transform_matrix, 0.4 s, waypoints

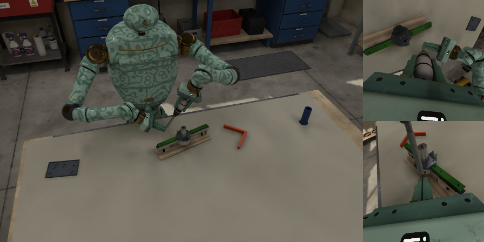R 440 20 99, 23 80 -56, 96 -27 0, 2. L 466 104 242, -13 -45 -89, -24 -85 47, 36. Base. Camera 1556 -194 1159, -72 20 -66, 27 96 0
right matrix: 0.150 0.962 0.228 0.440 0.536 -0.273 0.799 0.020 0.831 0.003 -0.557 0.099; gripper: 0.002
left matrix: 0.963 -0.239 -0.127 0.466 -0.271 -0.852 -0.448 0.104 -0.001 0.465 -0.885 0.242; gripper: 0.036
base: 0.000 0.000 0.000

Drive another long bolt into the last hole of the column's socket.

right matrix: 0.149 0.962 0.228 0.440 0.535 -0.273 0.799 0.020 0.831 0.003 -0.556 0.100; gripper: 0.000
left matrix: 0.965 -0.231 -0.123 0.465 -0.262 -0.854 -0.449 0.099 -0.001 0.466 -0.885 0.237; gripper: 0.026
